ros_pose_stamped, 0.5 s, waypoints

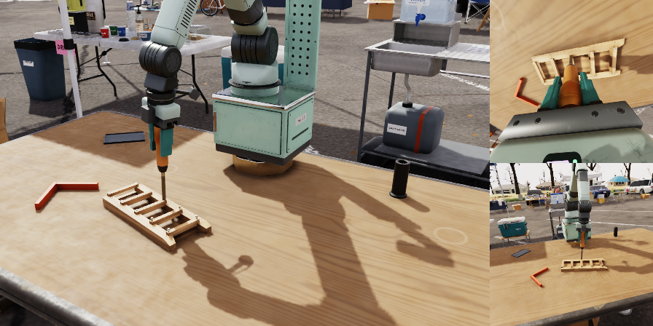R 420 -58 187, 0 -9 -100, 27 96 -9, 34. Camera 1232 675 616, -78 -47 -40, -52 86 0
pose: {position: {x: 0.4195, y: -0.0579, z: 0.1869}, orientation: {x: 0.137, y: 0.989, z: -0.046, w: 0.005}}
gripper: {position: 0.0340}

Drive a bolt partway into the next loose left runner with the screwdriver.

pose: {position: {x: 0.4418, y: -0.0086, z: 0.1748}, orientation: {x: 0.134, y: 0.968, z: -0.210, w: -0.039}}
gripper: {position: 0.0000}
